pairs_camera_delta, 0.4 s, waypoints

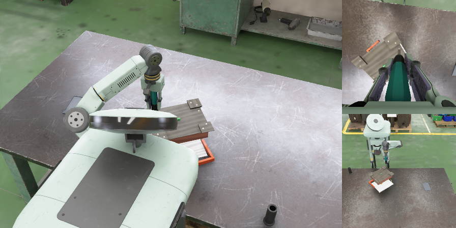R -69 -40 1649, 3 73 69, -96 -18 23, 27. Base. Camera 1448, -1 -73 -69

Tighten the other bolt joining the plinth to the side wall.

position x=+1 y=-1 z=-1 rotation rx=-0.8 ry=-38.1 rz=-35.9 grip=-27
